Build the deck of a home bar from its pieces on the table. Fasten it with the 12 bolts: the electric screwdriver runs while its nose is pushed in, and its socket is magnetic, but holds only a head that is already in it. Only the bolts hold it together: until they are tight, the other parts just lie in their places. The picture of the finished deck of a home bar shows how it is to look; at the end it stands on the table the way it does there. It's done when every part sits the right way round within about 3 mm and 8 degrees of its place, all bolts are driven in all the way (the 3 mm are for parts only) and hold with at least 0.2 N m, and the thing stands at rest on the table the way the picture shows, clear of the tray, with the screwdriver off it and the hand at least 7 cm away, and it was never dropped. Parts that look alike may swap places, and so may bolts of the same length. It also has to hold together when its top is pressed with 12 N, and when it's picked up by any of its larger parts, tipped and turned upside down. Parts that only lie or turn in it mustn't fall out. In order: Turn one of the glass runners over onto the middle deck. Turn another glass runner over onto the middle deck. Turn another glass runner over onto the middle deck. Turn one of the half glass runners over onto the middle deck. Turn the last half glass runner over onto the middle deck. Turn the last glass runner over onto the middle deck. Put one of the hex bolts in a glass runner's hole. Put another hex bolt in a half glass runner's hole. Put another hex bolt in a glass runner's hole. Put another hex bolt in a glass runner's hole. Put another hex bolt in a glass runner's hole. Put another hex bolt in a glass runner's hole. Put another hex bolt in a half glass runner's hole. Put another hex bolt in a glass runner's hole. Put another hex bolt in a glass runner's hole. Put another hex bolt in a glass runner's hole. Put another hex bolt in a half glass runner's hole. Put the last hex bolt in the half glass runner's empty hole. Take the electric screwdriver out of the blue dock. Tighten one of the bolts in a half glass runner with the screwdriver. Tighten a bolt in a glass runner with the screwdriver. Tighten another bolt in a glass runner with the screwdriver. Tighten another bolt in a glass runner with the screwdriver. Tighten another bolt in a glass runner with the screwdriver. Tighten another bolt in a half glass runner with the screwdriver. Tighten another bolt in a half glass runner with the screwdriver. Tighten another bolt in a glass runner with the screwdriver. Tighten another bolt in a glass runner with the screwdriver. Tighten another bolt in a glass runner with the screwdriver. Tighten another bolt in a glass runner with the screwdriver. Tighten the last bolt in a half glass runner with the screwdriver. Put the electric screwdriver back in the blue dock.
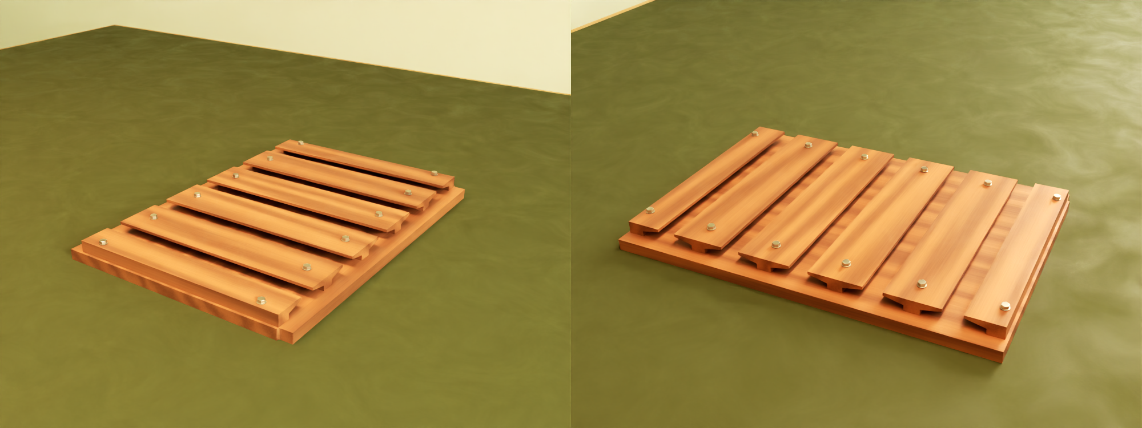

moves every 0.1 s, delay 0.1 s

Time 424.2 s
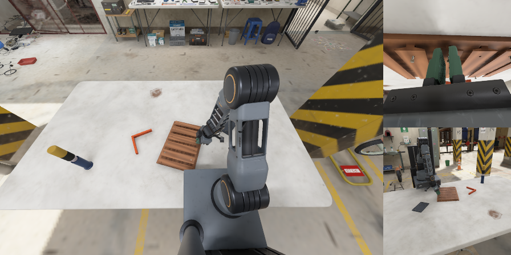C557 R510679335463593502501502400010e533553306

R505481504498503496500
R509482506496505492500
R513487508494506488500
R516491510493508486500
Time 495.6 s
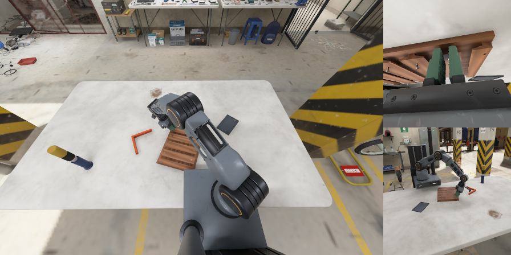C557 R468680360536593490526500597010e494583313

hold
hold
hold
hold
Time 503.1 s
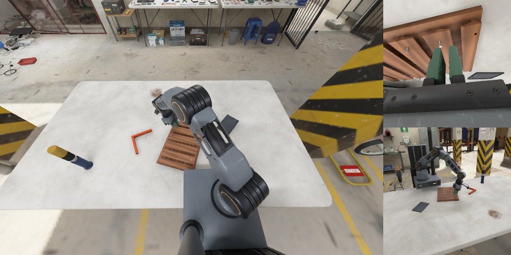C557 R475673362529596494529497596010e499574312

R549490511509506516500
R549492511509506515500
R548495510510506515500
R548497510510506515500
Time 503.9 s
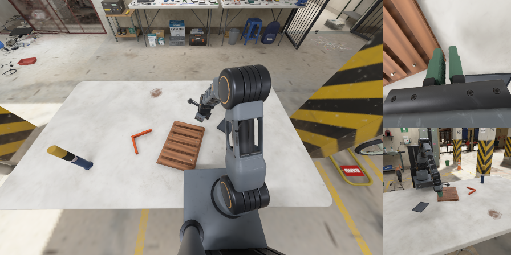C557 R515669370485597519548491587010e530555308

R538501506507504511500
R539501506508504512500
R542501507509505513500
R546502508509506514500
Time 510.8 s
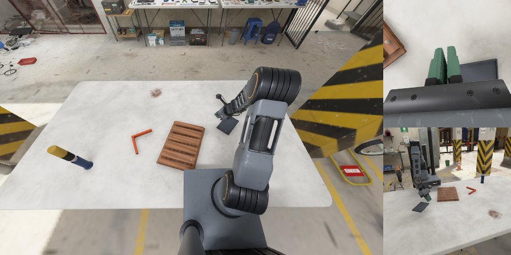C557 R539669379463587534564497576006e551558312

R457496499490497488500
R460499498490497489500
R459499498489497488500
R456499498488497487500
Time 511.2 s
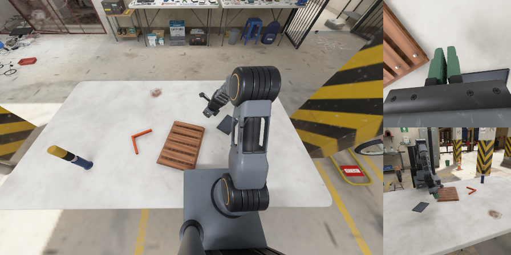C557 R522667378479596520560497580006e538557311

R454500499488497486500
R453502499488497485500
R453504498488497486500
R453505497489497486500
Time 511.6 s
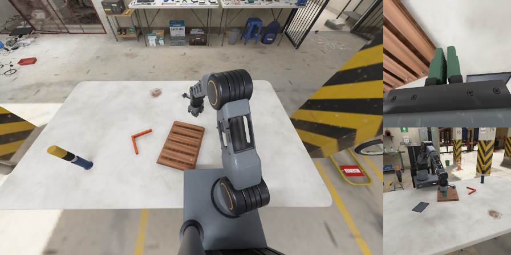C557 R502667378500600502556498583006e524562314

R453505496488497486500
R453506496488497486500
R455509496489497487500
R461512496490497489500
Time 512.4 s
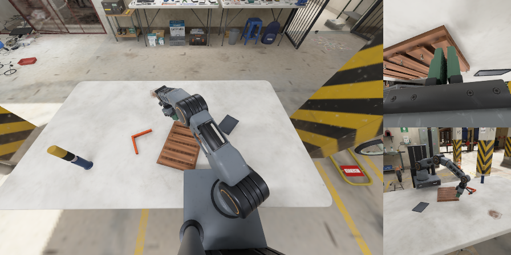C557 R473675375531593479550503587006e499592321

R500505501
hold
hold
R501500500
hold
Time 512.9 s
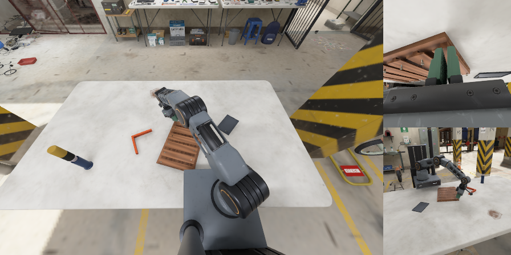C557 R472678375531593479550503587006e499594322

hold
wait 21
R500501500
R500502500
R500503501
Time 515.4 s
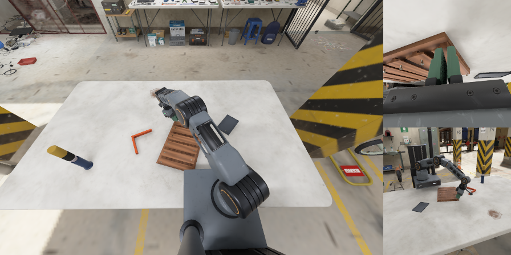C557 R473678375531593479550503587006e499594322

R500503501
R501502500
R501501500
R500501500
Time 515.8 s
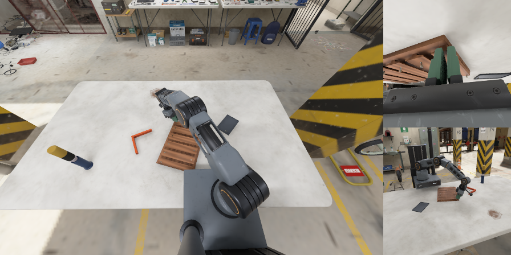C557 R473679375531593479550503587006e499595322

R500502500
R500503500
R500503500
hold
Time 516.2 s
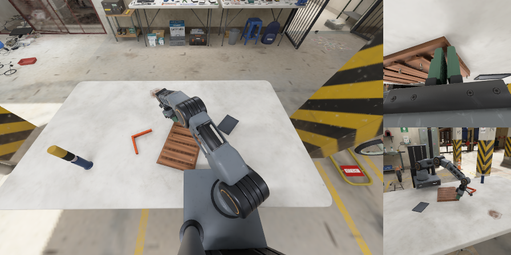C557 R473680375531593479550503587006e499595322

R499501500500501500514
R500501500500501500504
hold
R500500500
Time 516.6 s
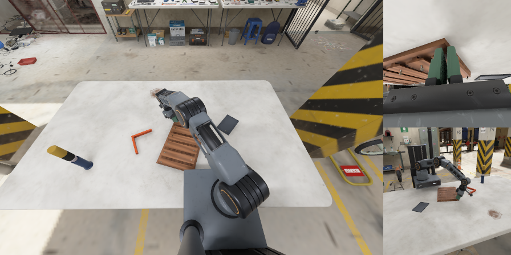C557 R473680375531593479550503586006e499596322

hold
hold
hold
hold
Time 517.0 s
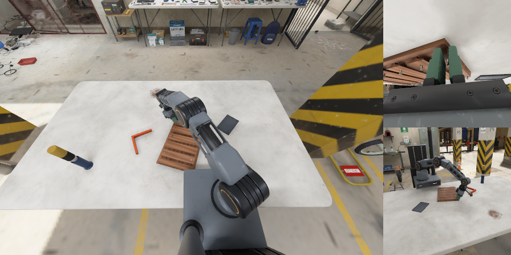C557 R472680375531593479550503586010e499596322

hold
hold
hold
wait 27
R500497500
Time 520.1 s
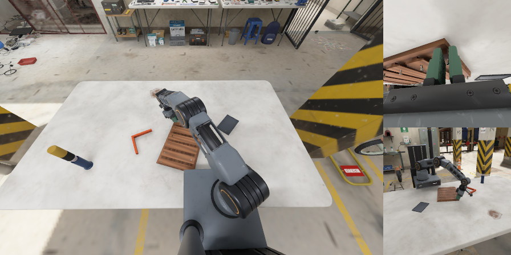C557 R472680375531593479550503586010e499596322

R501493499
R501488500
R500485500
R500480501
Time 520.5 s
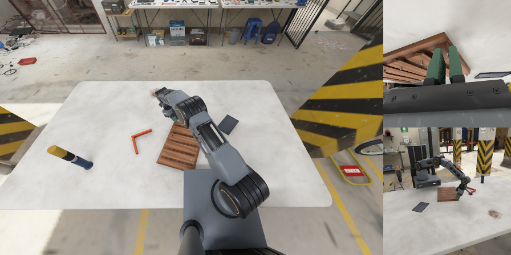C557 R473677375531593479550503586010e499594322

R500475500
R499468500
R498466498
R499476498
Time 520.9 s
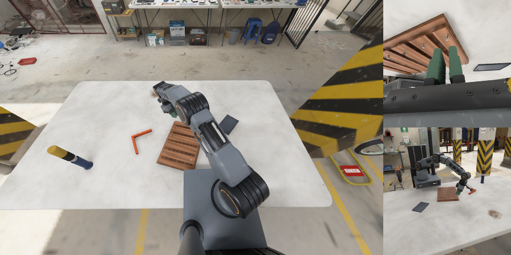C557 R472666375531593479550503586010e500588320

R500490499
hold
hold
hold
B500500499
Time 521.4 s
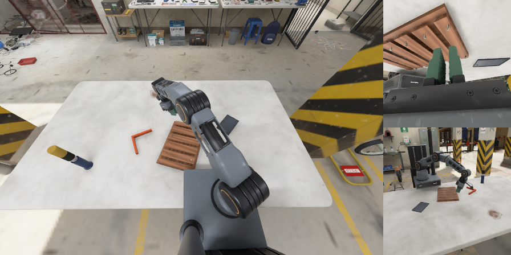C557 R472661375531593479551503586010e500585319

R502500501 B497500494
R507500504500501500500 B493500486
R513499506500503500500 B488500475
R518500509500504500500 B483501466
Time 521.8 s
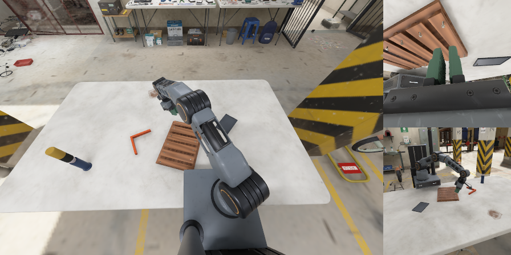C557 R474661376531593478551503586010e500585320

R521500509500504500500 B479501457
R521500508500504500500 B475501450
R518499508500504500500 B472501444
R518500507500503500500 B468502436
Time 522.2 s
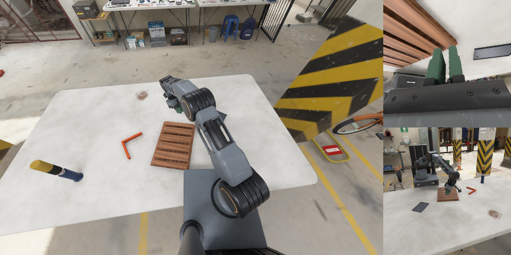C557 R482662379530593476556503582010e503584322

R518499506500503500500 B465502430
R517500506500503500500 B462503425
R513500504500503500500 B460503421
R512500504500503500500 B459503418
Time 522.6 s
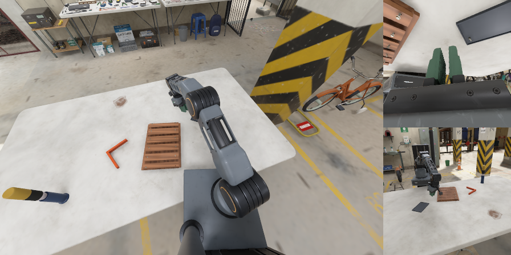C557 R489661382528593475560503580010e506584324

R509500503 B458503417
R507500502 B457504414
R505500501500501500500 B457504415
B458503417
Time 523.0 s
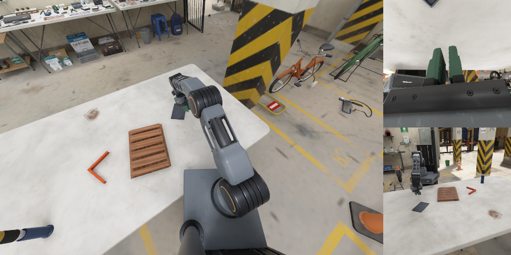C557 R492662383528593474562503578010e508584325

R497499499500500500500 B459503421
R495500499500499500500 B460503421
R495500498 B462503425
R493500498500498500500 B465503431
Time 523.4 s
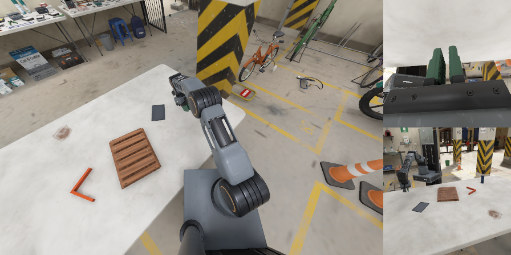C557 R492661383528593474562504578010e508584325

R489500497 B468502437
R486500496500497500500 B472502445
R483500494500497500500 B475502452
R484500494500496500500 B479502459
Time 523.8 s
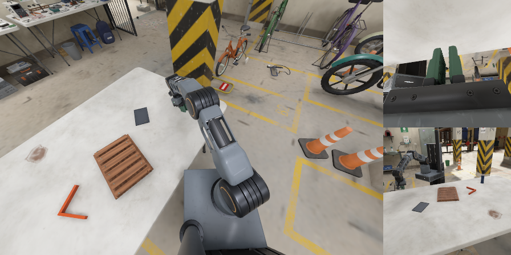C557 R487661382528593475559504581010e507584324

R483500493500496500500 B483501468
R481500492500496500500 B488501477
R480500492500496500500 B493501486
R480501492500496500500 B496501493
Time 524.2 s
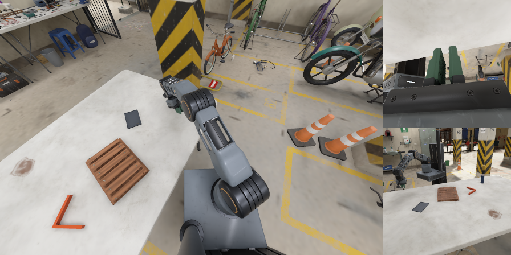C557 R481661379530593477555503583010e505585322

R481500492500496500500 B492501501
R482500491500497500500 B480501508
R483499490500497500500 B465500516
R482498488501496500500 B453500526
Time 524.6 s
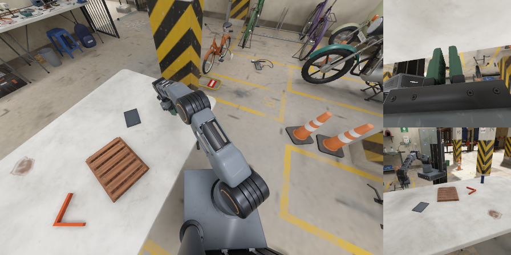C557 R473662375531592478551504586010e501585319

R481499489501496500500 B444499532
R485499491500497500500 B438498534
R490500494500497500500 B435498535
R495500496 B438498532
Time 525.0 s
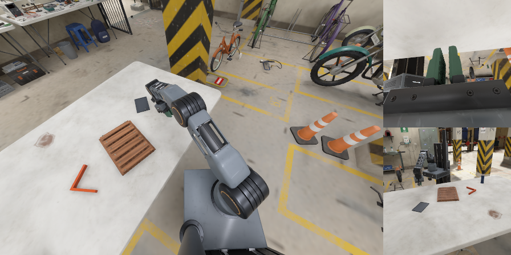C557 R465661371532593480546503589010e498586321

R502500501500500500500 B444498529
R505500503 B453498525
R508500505500502500500 B465499518
R513501508500503500500 B479499510
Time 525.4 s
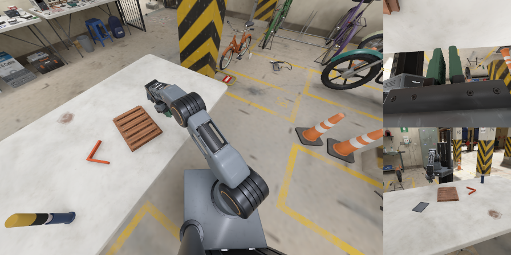C557 R465661372533593481545503589010e497586320

R515501509499503500500 B491499506
R510500506 B497499512
R499500500500500500500 B497499527
R483500490500497500500 B494499545
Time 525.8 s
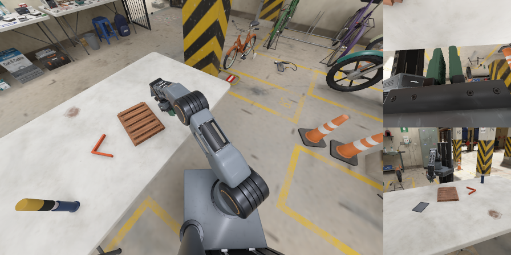C557 R470662374532592479548503588010e500585318

R471499483500494500500 B492499559
R471500482500493500500 B490498567
R477500485500494500500 B490498571
R485500489 B490498569
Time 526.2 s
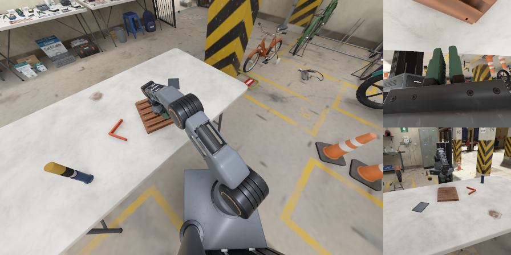C557 R461661368533592481542503591010e495586315

R496500497 B491498563
R505500503500501500500 B492499554
R514500509500503500500 B494499539
R523501515500505500500 B496499522
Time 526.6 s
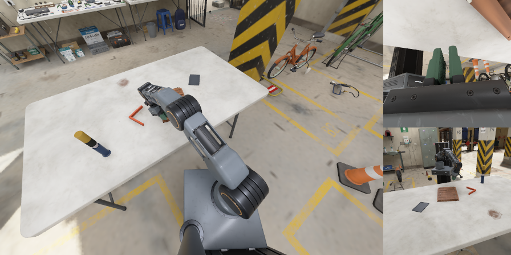C557 R459661367534592482540503591010e494587315

R529500518500506501500 B500499511
R525500515500506501500 B507499517
R507500505500502500500 B515499535
R484500492500497499500 B522500555
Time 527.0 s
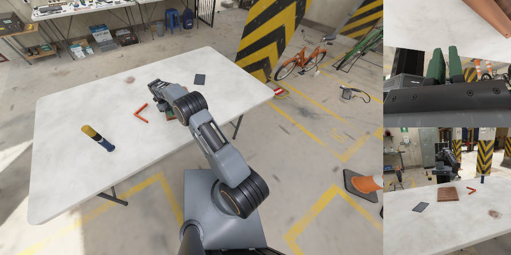C557 R468662373531593479548504588010e499585317

R471500483500493500500 B525501566
R474499483500494500500 B526501567
R486500490500497500500 B524501560
R501500500500500500500 B518500547
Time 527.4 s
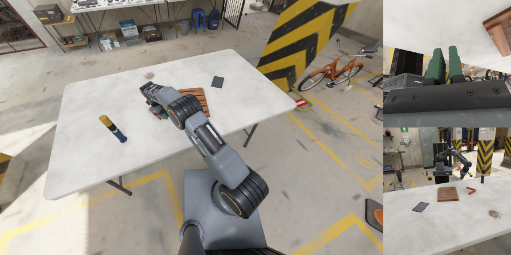C557 R459661367533592482541503591010e496586314

R514500509500503500500 B510500529
R526499516500506500500 B507500513
R529500517500507500500 B514500508
R520501512 B527500516
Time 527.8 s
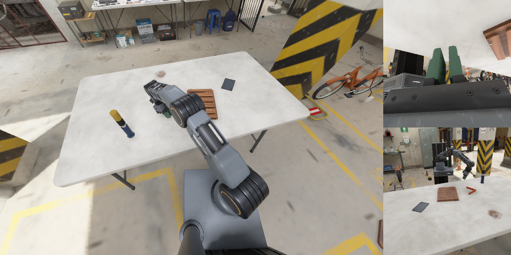C557 R466661372532592480546503589010e496586316

R502501503500500500500 B540501529
R487500494500497500500 B550502539
R482500490500496500500 B558502544
R485500492500497500500 B563503547
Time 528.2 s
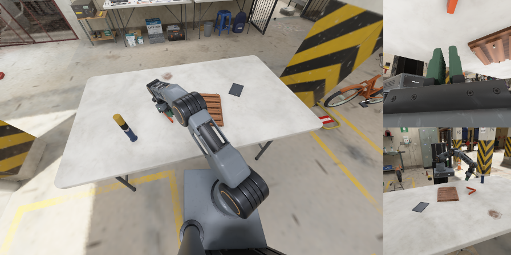C557 R466661372532593480546503589010e499586315

R490500494500498500500 B566503549
R493500495500498500500 B565504548
R498500499500499500500 B561503543
R503500502500501500500 B554503538
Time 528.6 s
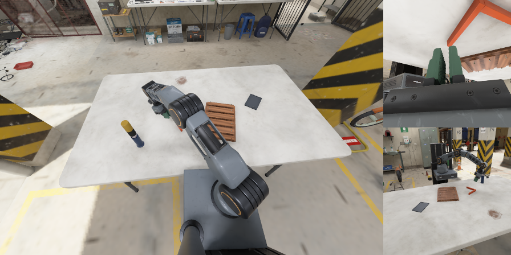C557 R462662369533592481543503590010e495586315

R509499505500502500500 B544502529
R512500507500503500500 B533502522
R515500508500504500500 B518501511
R517499509500504500500
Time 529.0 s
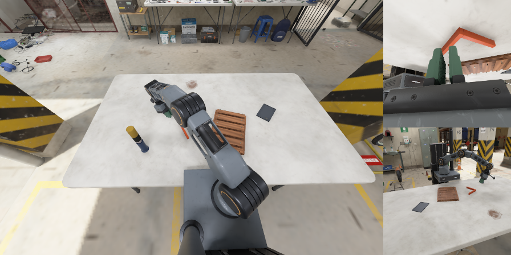C557 R466662371532592480546503589010e497586315

R518499509500504500500
R514499507501503500500
R508500504
hold
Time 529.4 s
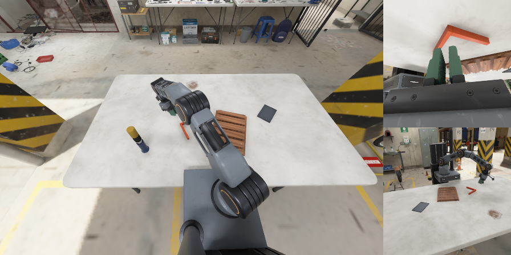C557 R471662375531592479550503587010e500585319

hold
hold
R499500500
hold
hold
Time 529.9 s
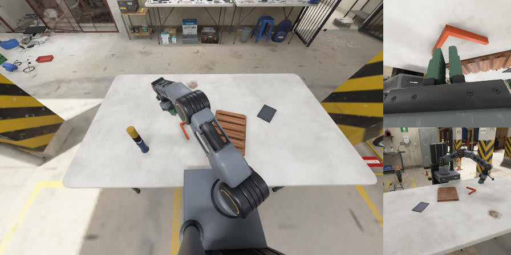C557 R472662375531593479550503587010e500585319

B500500500
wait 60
R503497500499499501500
R510490500497495502500
R519486500495491503500
